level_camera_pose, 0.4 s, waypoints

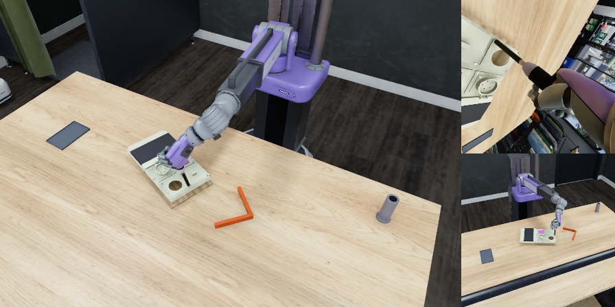R -213 837 813, -82 41 39, -17 47 -86, 0, tips 36 65 102, 19 31 74, 5 29 74, -8 26 69, -19 28 65. Base. Camera 1021, 1 71 71, 100 -1 0
R447709453418541539483547414000t500500500i500500500m500500500r500500500l500500500 B500500500

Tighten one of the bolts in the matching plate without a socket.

R450708455413534536479540411000t498503498i500499477r500500499l502501499
